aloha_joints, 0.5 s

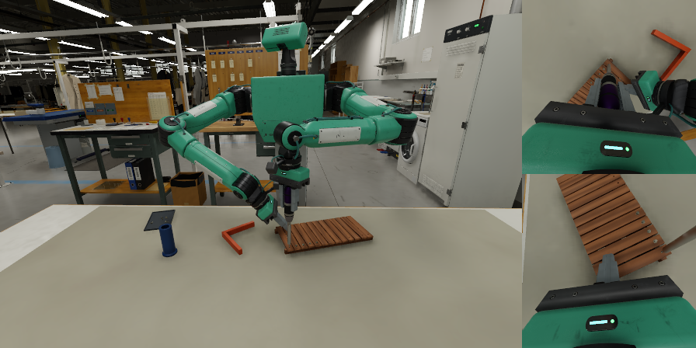R joints 77 26 -111 93 -71 29 -49, 534 39 37, -7 67 -74, 99 11 0, 0. L joints 79 21 -83 85 79 -92 29, 633 55 172, 0 0 -100, -55 -83 0, 29. Torso joints 645. Base. Camera 1316 118 515, -92 -20 -33, -19 98 -4
[1.374, 0.369, -1.446, 1.478, 1.387, -1.600, 0.508, 0.27, 1.344, 0.459, -1.934, 1.625, -1.233, 0.511, -0.847, 0.00, 0.645, 0.000, 0.000, 0.000]

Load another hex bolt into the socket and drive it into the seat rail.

[1.379, 0.368, -1.444, 1.478, 1.388, -1.606, 0.509, 0.00, 1.341, 0.453, -1.940, 1.618, -1.237, 0.511, -0.845, 0.02, 0.645, 0.000, 0.000, 0.000]
